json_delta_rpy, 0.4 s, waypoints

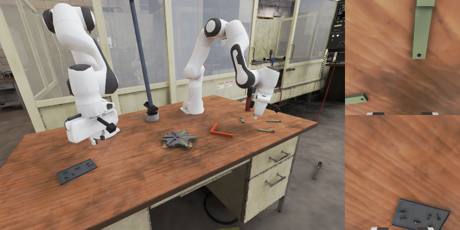R 479 -401 169, 0 0 -100, 54 -84 0, 26. L 542 470 86, -14 -12 -98, 60 -80 1, 34. Camera 1143 -393 473, -84 42 -35, 47 88 -6

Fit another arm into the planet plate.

{"right": {"position": {"x": 0.1, "y": 0.1, "z": 0.1}}, "left": {"position": {"x": 54.5, "y": 6.8, "z": -19.2}, "rotation": {"roll": -2.5, "pitch": 4.2, "yaw": -0.5}}}
